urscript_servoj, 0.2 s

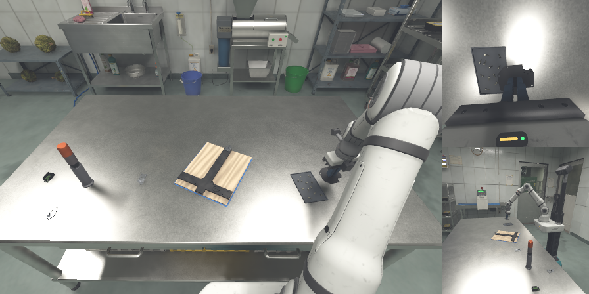R joints 31 36 104 4 34 -47, 546 -280 86, 12 -2 -99, 22 -97 5, 7. Torso joints 455. Base. Head 0 43. Camera 7 150 731, 73 1 -69, 1 -100 0
servoj([0.5386, 0.6306, 1.8080, 0.0715, 0.5859, -0.8229])
rq_move(239)
set_torso([0.455])
set_base([0.000, 0.000, 0.0000])
set_head([0.0069, 0.7548])

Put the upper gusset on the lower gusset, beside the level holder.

servoj([0.4748, 0.5953, 1.8634, 0.0457, 0.5739, -0.5722])
rq_move(254)
set_base([0.000, 0.000, -0.0001])
